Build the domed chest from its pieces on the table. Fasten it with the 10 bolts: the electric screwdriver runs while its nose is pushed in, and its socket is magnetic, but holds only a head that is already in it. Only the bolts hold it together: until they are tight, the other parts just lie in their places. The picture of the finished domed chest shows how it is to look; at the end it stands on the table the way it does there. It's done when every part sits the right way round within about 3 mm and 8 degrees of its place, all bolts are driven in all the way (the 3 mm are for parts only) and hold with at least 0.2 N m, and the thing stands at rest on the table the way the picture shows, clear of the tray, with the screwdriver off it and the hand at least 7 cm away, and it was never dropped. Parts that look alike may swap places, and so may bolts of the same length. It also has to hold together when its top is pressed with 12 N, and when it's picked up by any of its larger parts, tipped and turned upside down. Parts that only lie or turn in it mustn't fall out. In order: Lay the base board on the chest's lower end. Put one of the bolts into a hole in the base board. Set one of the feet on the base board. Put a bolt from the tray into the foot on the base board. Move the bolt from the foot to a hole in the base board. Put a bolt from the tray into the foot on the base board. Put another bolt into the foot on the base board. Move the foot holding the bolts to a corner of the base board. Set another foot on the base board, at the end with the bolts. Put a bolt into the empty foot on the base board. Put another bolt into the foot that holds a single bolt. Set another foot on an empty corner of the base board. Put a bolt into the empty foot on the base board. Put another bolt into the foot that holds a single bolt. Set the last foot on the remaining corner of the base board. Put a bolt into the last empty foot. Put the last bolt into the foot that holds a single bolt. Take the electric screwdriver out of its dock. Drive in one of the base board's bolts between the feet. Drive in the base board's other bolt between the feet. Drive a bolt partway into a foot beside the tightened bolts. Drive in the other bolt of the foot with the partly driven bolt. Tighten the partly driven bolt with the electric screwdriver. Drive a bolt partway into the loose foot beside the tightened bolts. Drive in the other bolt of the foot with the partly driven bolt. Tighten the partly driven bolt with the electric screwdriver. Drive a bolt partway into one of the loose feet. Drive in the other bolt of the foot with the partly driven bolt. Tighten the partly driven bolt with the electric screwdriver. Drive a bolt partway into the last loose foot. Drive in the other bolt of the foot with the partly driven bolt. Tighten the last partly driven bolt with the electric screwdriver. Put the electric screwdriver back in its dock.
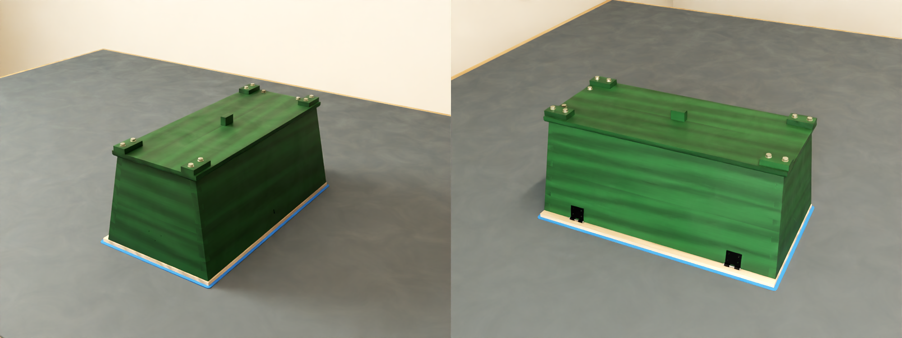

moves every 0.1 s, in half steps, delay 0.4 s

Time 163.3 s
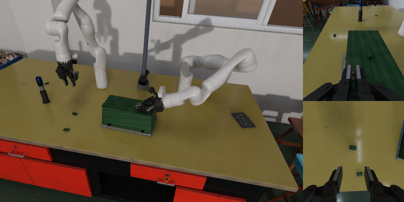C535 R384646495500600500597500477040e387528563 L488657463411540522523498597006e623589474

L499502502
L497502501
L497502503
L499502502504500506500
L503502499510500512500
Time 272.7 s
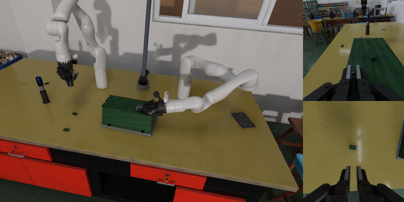C535 R384647494500600500597500477011e386529563 L488660463403519512513503599006e637617476

hold
hold
hold
L500502500500500500505
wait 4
L506486500
L517470500499500497500
L547466505499500491500
L579476513498500484505e530392561
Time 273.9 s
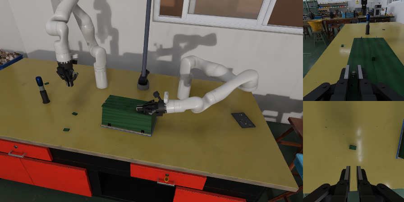C535 R384647494500600500597500477011e386529563 L489661463403519512513503599011e637617476

L601488515497500480500
L607496522498500478500
L611504523497500475500
L612510526497502473497
L610514525497502473500
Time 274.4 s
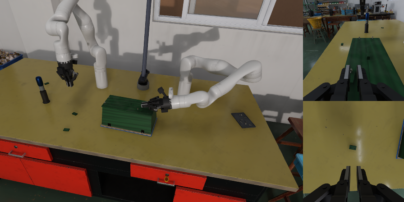C535 R384647494500600500597500477011e386529563 L500655465404527511513504599011e643597488

L612518521497502473500
L612524519497502473500e490430571
L615526518497502475500
L614524520499502476500
L614522522499500474500
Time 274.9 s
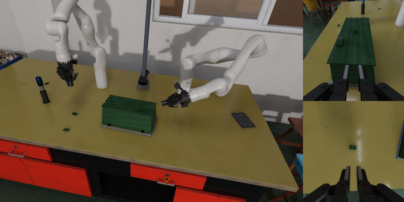C535 R384647494500600500597500477011e386529563 L529657471412547510513503599013e647573511

L612520521497500473500
L612522519497502473500
L614524520497502473500
L615524523497502473500
L614524522497500473500
